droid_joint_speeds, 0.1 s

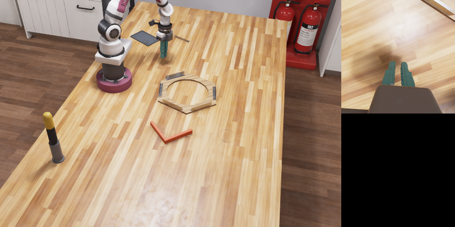R joints -50 26 130 -9 30 71, 189 218 58, -2 -4 -100, -46 -89 4, 10. Camera 603 -1361 1107, -17 73 -66, 97 25 2

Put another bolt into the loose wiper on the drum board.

[-0.33, 0.03, -0.07, -0.17, 0.05, -0.85, 0.88]
